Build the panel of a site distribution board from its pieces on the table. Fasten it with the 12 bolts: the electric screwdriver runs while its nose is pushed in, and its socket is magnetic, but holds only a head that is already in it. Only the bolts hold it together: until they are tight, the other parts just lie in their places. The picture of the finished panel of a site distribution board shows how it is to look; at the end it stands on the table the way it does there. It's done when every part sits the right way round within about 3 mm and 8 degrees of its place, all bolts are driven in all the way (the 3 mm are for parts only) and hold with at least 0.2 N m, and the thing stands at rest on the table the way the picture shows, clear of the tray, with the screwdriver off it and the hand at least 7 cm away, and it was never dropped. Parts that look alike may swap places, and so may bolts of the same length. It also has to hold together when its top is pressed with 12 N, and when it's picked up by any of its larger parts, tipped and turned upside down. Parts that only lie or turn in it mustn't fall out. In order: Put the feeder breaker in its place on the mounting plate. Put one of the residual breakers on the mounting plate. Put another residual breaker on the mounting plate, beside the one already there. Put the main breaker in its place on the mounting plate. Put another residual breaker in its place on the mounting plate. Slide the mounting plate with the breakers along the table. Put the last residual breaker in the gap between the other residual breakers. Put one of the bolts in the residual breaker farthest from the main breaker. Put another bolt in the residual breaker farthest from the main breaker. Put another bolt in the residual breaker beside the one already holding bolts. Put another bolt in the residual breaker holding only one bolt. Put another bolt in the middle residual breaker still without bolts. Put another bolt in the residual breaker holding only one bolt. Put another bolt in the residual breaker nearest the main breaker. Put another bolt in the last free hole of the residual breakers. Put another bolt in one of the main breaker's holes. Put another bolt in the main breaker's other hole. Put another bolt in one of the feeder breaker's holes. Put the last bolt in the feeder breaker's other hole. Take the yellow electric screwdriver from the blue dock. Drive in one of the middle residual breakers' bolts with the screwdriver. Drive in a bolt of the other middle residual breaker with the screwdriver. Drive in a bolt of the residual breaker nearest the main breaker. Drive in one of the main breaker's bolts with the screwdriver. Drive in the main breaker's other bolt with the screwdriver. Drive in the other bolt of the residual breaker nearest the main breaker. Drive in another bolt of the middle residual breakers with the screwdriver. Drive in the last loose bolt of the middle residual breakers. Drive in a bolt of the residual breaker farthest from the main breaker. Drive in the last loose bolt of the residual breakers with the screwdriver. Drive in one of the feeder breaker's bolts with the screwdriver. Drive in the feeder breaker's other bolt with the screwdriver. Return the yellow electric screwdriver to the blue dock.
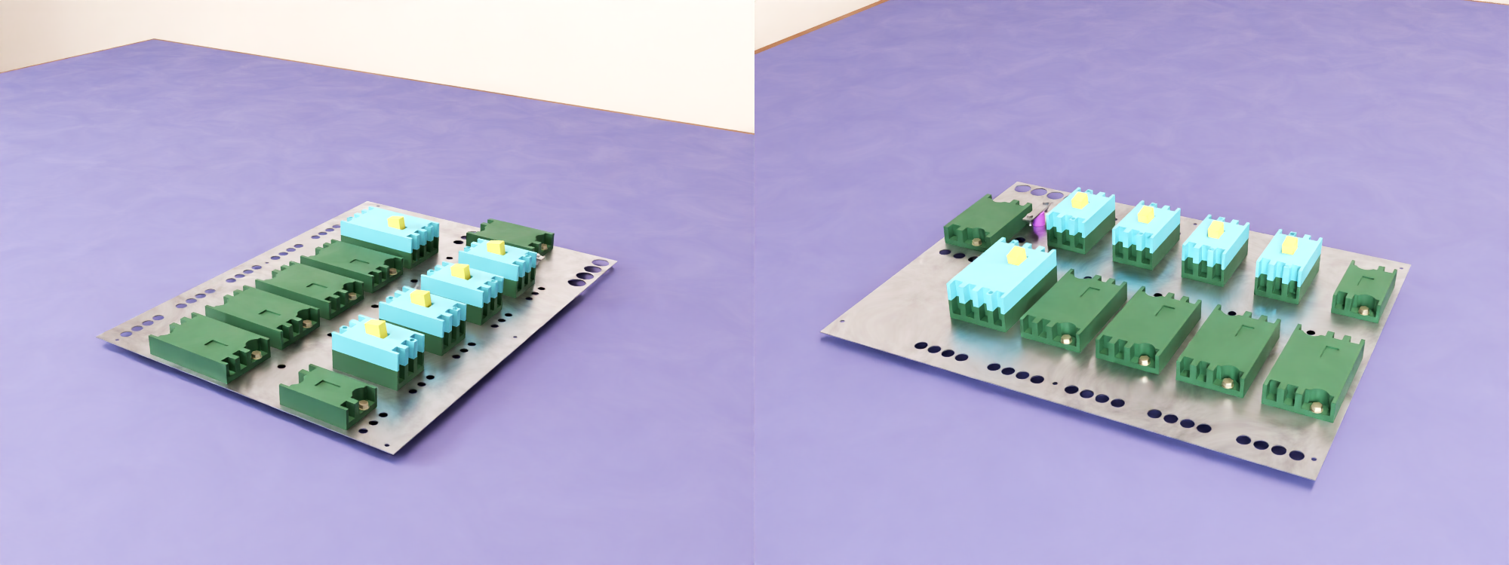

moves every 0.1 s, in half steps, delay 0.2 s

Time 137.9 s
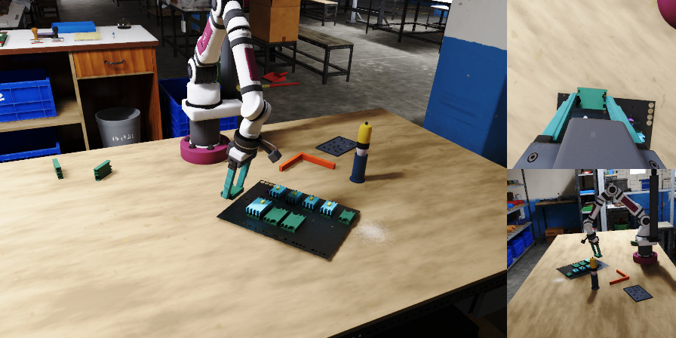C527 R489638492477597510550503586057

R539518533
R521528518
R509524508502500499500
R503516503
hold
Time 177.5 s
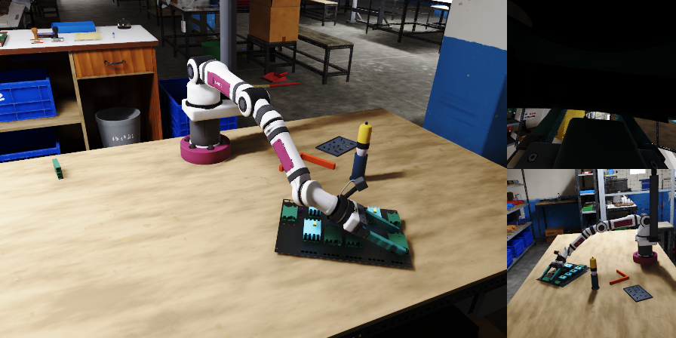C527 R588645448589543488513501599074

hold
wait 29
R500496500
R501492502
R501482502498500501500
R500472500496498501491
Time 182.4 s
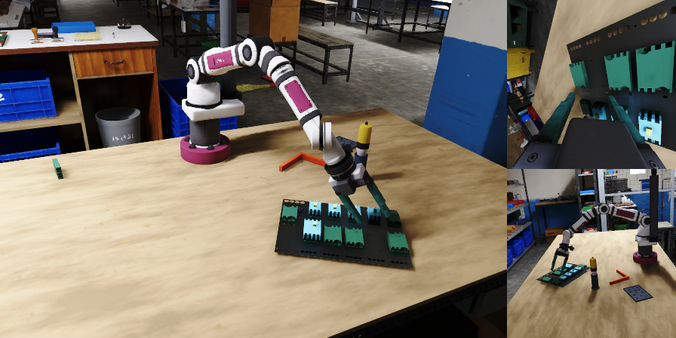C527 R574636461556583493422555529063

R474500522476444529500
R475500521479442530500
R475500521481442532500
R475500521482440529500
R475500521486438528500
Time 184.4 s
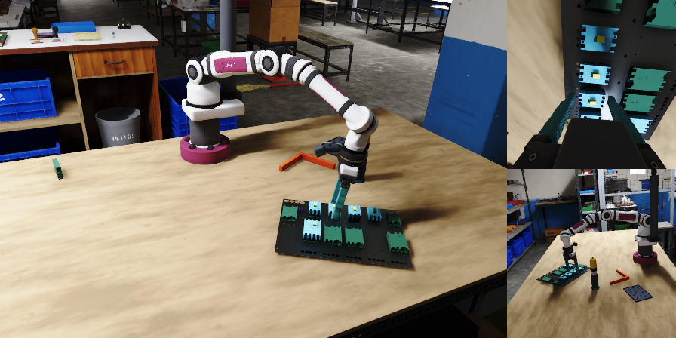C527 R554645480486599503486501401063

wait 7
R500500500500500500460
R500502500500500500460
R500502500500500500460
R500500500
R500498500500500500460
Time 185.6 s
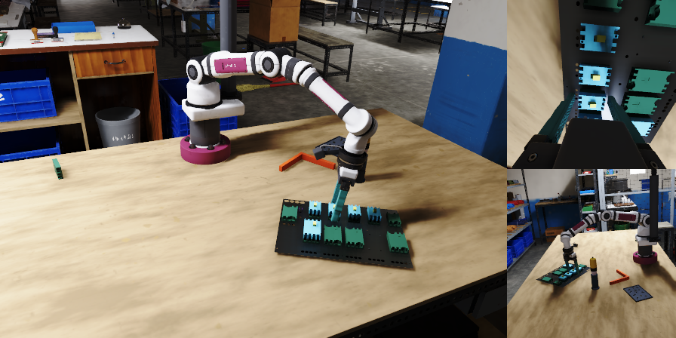C527 R554646480486599503486501401055

R501498502500500500490
R500498500500500500490
R500498500500500500490
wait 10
R499498503
R497498503
R493498504
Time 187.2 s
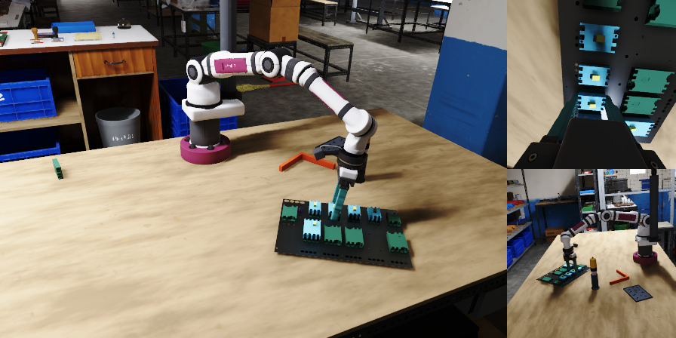C527 R554646480486599503486501401048

R488498508
R481498513500502500500
R474498515
R468498517
R468498519501504504500
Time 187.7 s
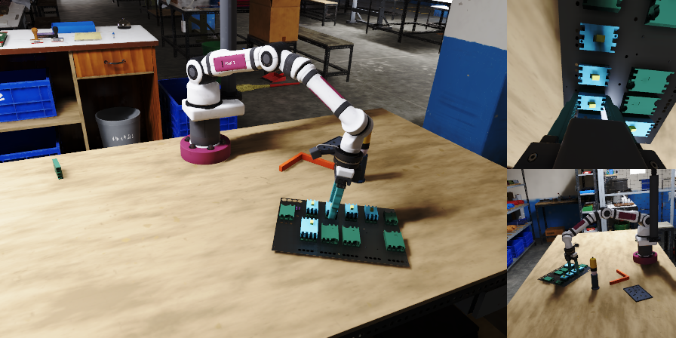C527 R551646482488599503486501401047

R468500519
R468500519499504503500
R467498522499504503500
R465500522
R467498520500504500500
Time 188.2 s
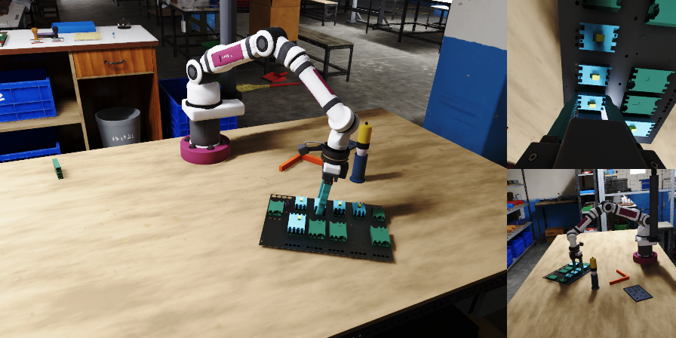C527 R544646486487599504484501401047

R464500518
R468494517
R468494519499504504500
R470496518
R472496518500504500500
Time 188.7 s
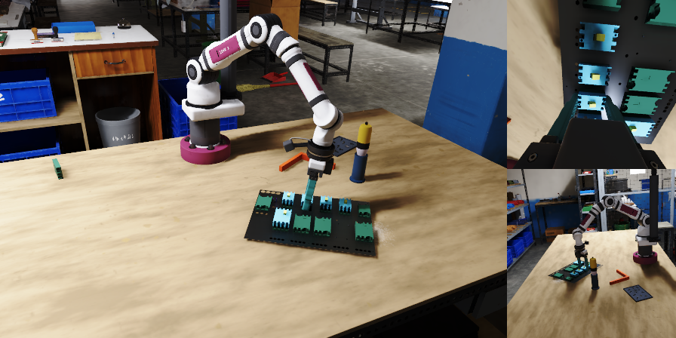C527 R535646491487599504482502402048

R474494515
R475494515499504503500
R481494513
R486496509
R491496505
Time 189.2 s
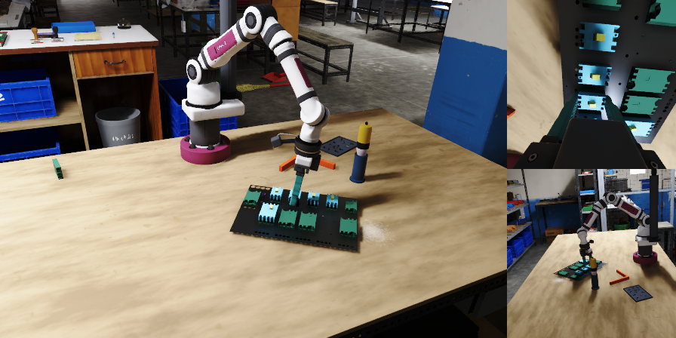C527 R528645496487599505478502402048

R495496504498502501500
hold
hold
hold
hold
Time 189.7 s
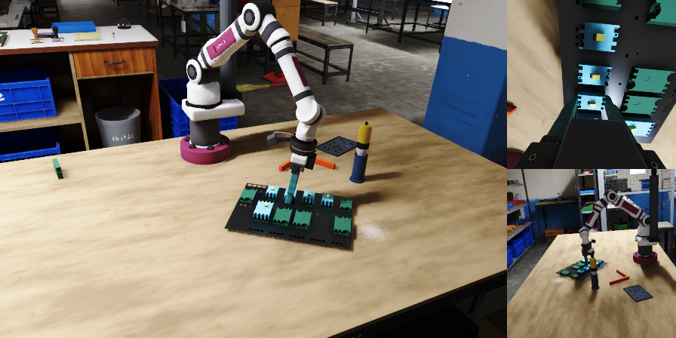C527 R526646497486599505478502403048

R499500498500498500515
hold
R500498500498500501500
hold
hold
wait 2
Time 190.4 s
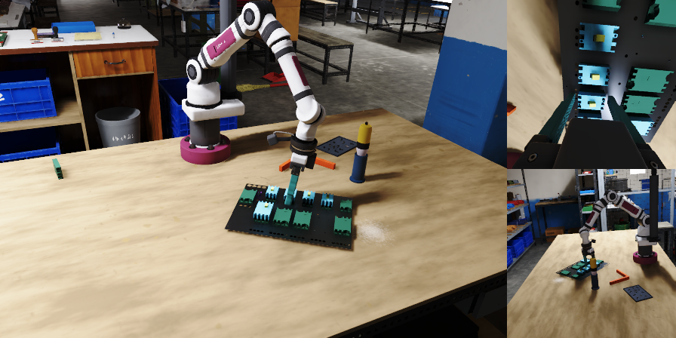C527 R526645497486599504478501402063

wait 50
R500496500
R500490500
R498480501
R496472501500500500517
R482468504500504500500
R465468508500508500500
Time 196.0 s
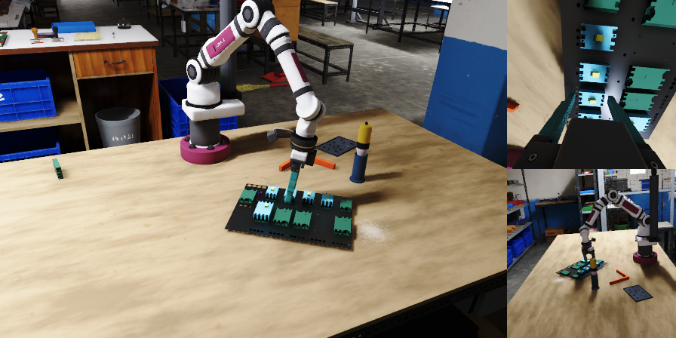C527 R526641497487599504478501402063

R442474511499512498500
R421484516499518498500
R405490519500524500500
R400492521500526500500
R397492520500530500500
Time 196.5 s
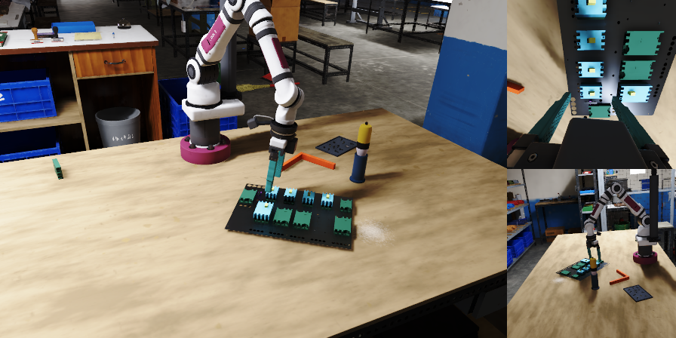C527 R509635500490599505464501407080

R394490519500532500500
R395492521500536500500
R395494521501538502500
R395494521499542503500
R398492522499544503500
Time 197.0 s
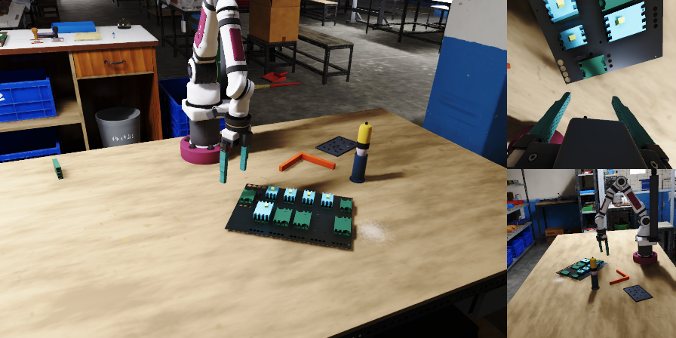C527 R481633505494600507438502422080

R398492522499548503500
R397490520499550503500
R396490518499552503500
R397492520501552504500
R397494520499552504500
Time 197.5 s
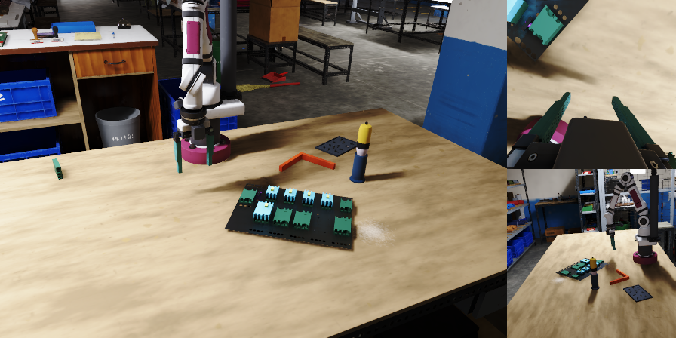C527 R454631510499600507410502457080

R395494521499552504500
R395492521499552504500
R394492519499550504500
R394494519499546504500
R394494519499544504500
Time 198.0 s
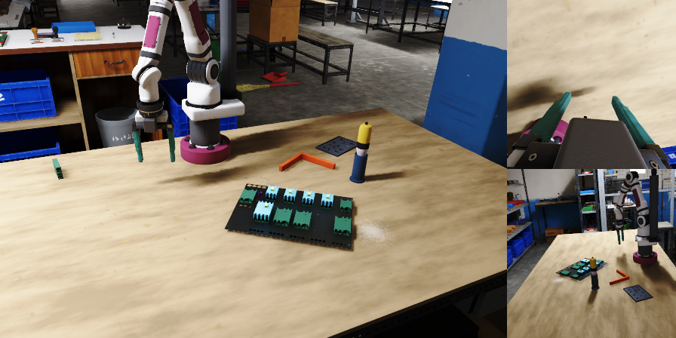C527 R426629515503600505400503504080

R395492521499540504500
R393492521499538504500
R395490521499534504500
R397490520499532504500
R397492520499528504500
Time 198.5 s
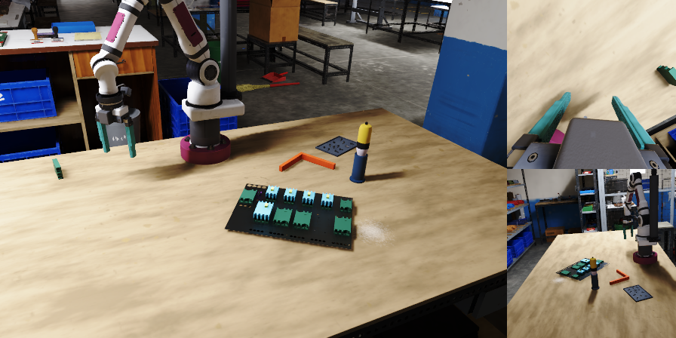C527 R398627520504600502408503539080

R393494521499526504500
R393492521499524504500
R397492520499524504500
R405494517499520504500
R416494514499516504500
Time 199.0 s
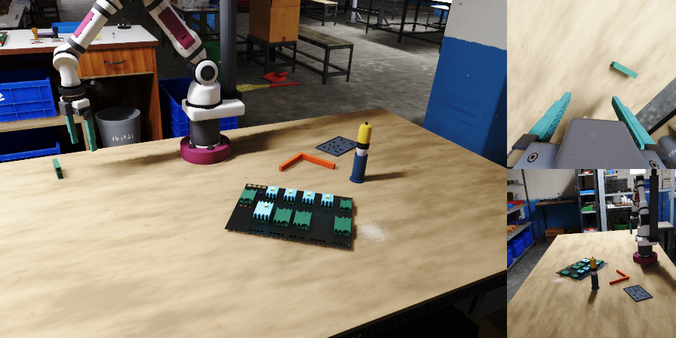C527 R370624525503600500420503560080

R440496510499510504500
R464498506501506504500
R482500504
hold
hold
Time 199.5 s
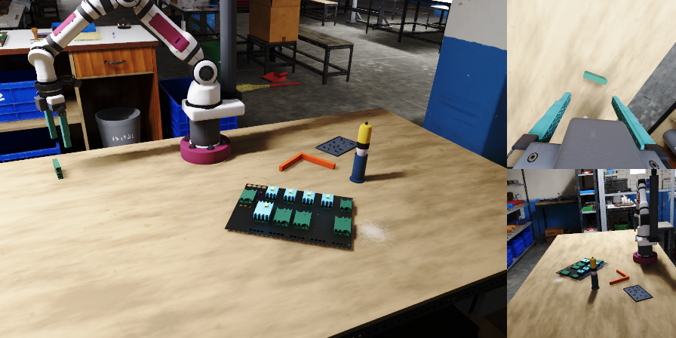C527 R356623527502600499426501567080

hold
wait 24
R497504499500502500500
R494510496500506500500
R491524492498514501500
R485542488498524501500
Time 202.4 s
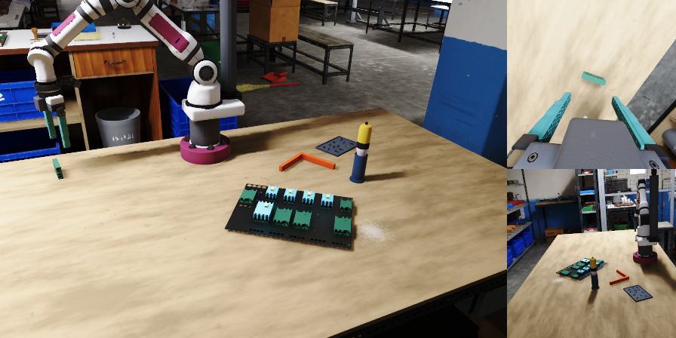C527 R356624527501600500427501568080

R483554487500528500500
R484556489500526500500
R487550492500518500500
R492542496
R497534499499502503500
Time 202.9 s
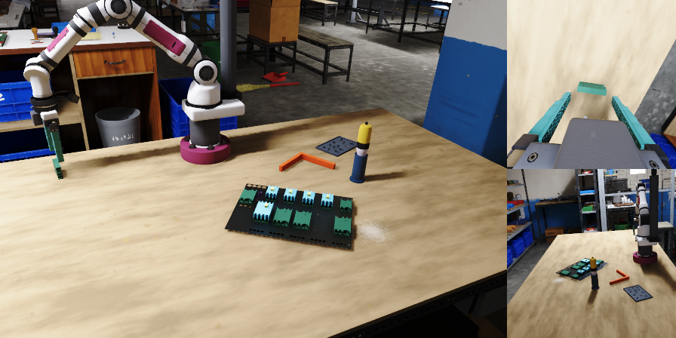C527 R352637524501600499443502582080

R500528500
R500522500
R500514500
R500506500
hold
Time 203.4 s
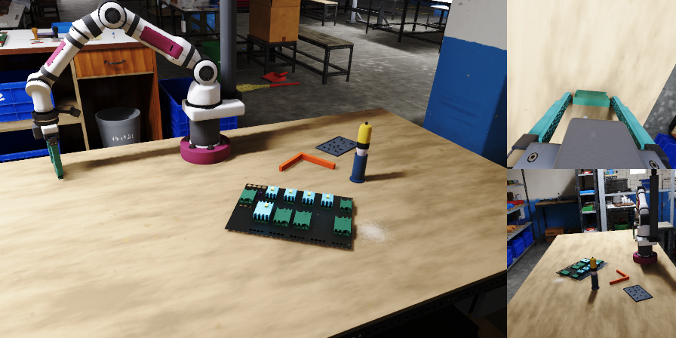C527 R351645524501600499444502583080

hold
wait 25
R500500500500500500460
R500500500500500500460
R500500500500500500460
R500500500500500500490
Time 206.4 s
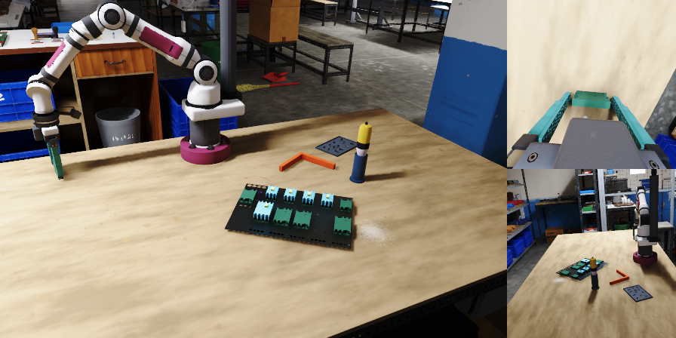C527 R351645524501600499444502583065

R500500500500500500490
R500500500500500500490
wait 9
R500498500
R502494499500502500500
R509488495500508500500
R519484487500520500500
R534486476500534500500
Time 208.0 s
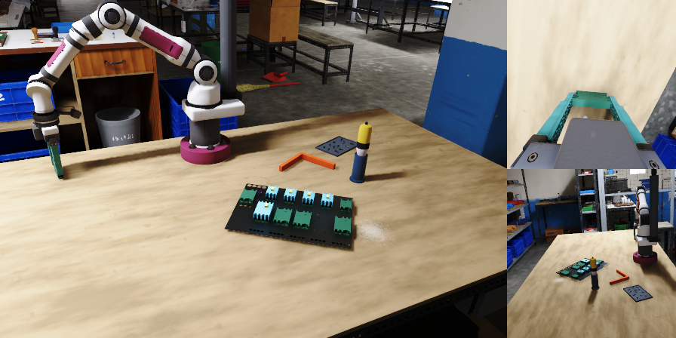C527 R352644523500600499447501585065

R552492466499548498500
R563496462499558498500
R566498459499564498500
R567500456499564498500
R568502458499562498500
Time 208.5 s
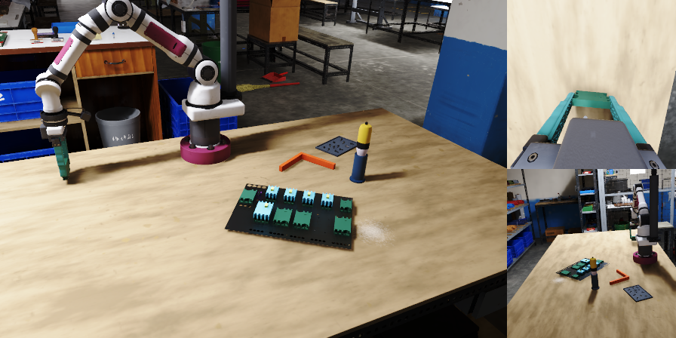C527 R363642516499600499484501599065

R559504463499554498500
R547510469499544498500
R531514479499528498500
R517516488498514501500
R507512496
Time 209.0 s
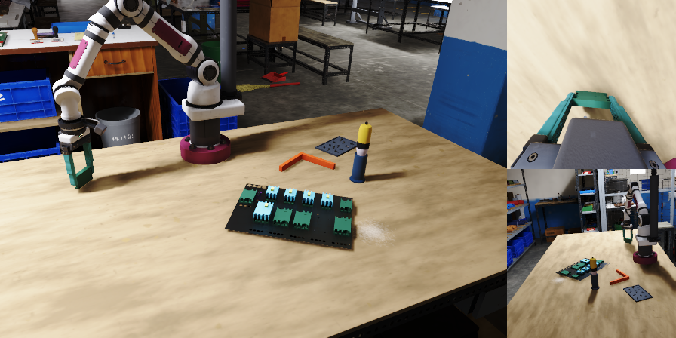C527 R378644506499600499534501594065

R502506499
R500502500499500498500
hold
R500502500500500500500
hold
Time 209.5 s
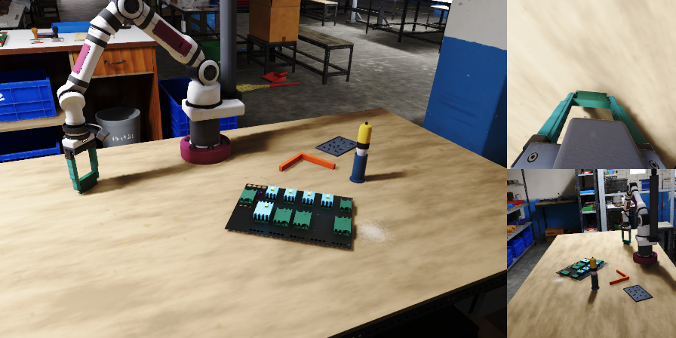C527 R379645505499600498537502593065

hold
R500502500500500500515
hold
hold
R500502500
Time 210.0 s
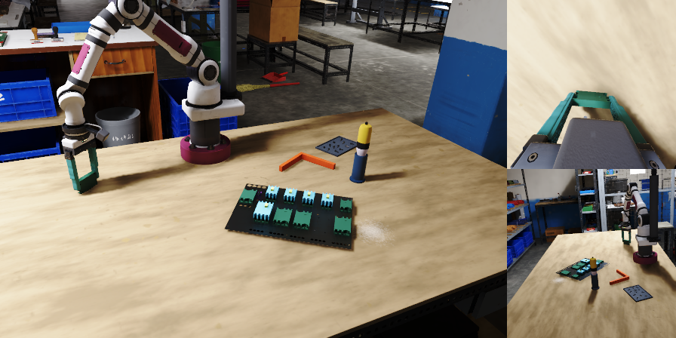C527 R379645505499600499537501593073

hold
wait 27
R500500500499500498500
R500500500498500494500
R500500500496500487500
R499500498490500476500
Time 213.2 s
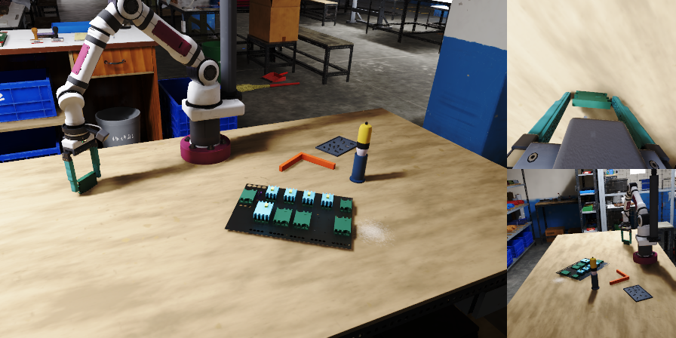C527 R379645505501600498537501593080

R499500498486500465500
R499500498482500453500
R499500498478500448500
R500502500478500448500
R501502502478500448500
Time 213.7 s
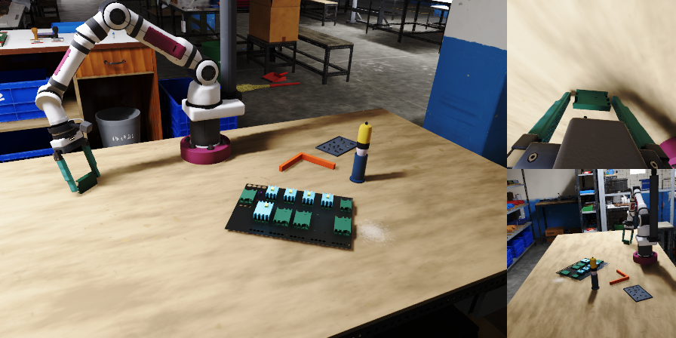C527 R379645505536592485537501593080

R501502502478502446500
R501504502480502448500
R502504499482500453500
R502504499485500463500
R500504500490502476500
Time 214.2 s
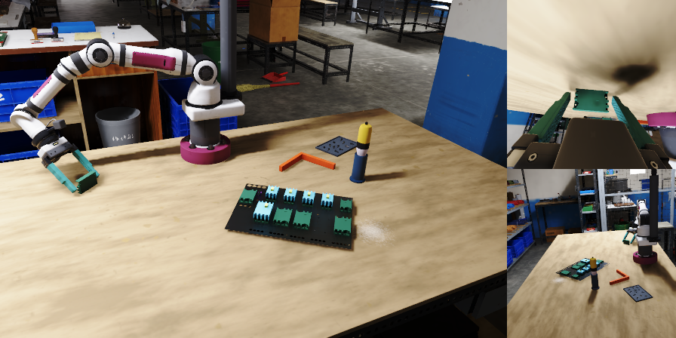C527 R379646505573561470537500593080

R502504499495502485500
hold
hold
hold
hold
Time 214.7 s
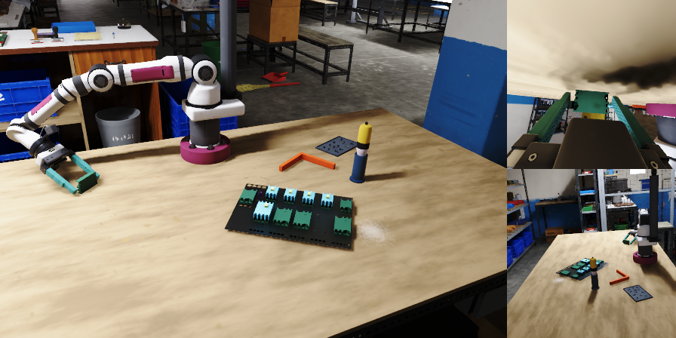C527 R379647505580550467538500592080

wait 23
R500500500500500500460
R500500500500500500460
R500500500500500500460
R500500500500500500460
R500500500500500500490
R500500500500500500490
R500500500500500500490
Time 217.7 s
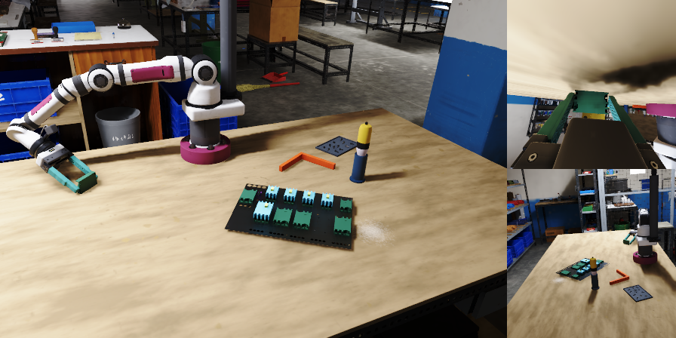C527 R379647505580550467538500592065

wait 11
R500498500
R502494499500498500500
R511486496505496503500
R528478490514494510500
R548474480523490520500
R572474469533484529500
R588476462537482536500
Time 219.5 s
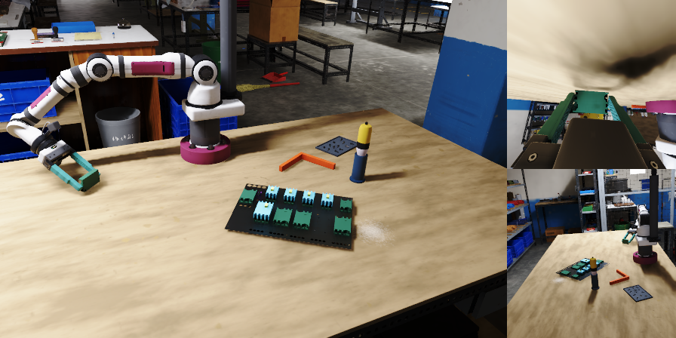C527 R385643502577559475535494594065

R595478457538482542500
R597482455535482547500
R598486454531482549500
R600492453526482550500
R602496453518482553500
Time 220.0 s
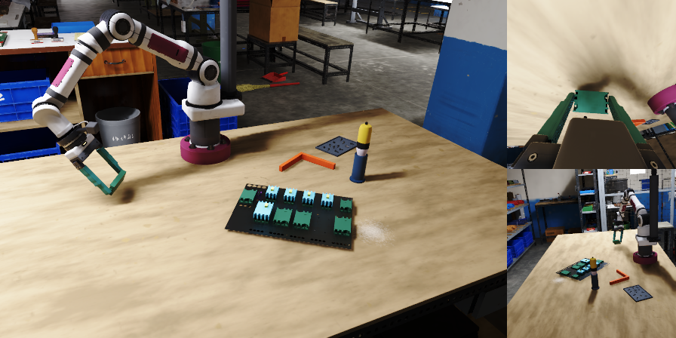C527 R413638490543590513526474593065

R602498453512484555500
R601500455507486557500
R600502453500486557500
R600508453493486555500
R597514455489486554500
